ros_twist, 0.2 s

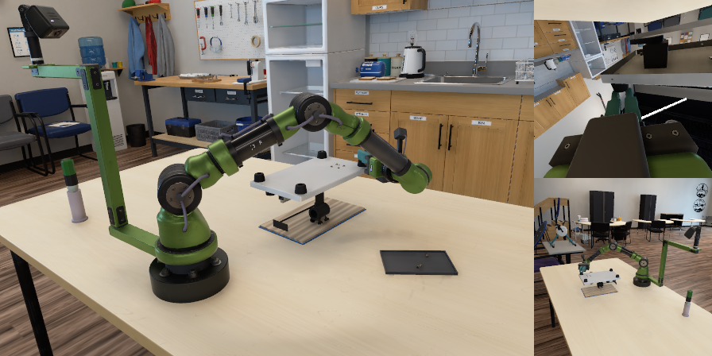R 541 -132 931, 50 87 2, -87 50 0, 11. Camera -481 -666 1258, 71 63 -32, 65 -76 -6

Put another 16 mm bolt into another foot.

twist: {linear: {x: 0.000, y: 0.000, z: 0.032}, angular: {x: 0.00, y: 0.00, z: 0.00}}
gripper: {position: 0.011}
